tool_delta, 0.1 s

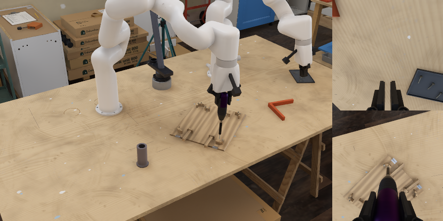R 216 756 1262, 1 100 1, -95 1 -32, 35. L 687 880 1736, 17 98 -8, -19 11 97, 8. Camera 983, 0 54 84, 100 0 0

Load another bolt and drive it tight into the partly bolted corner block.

R500500499500500500466 L474544512494493512501
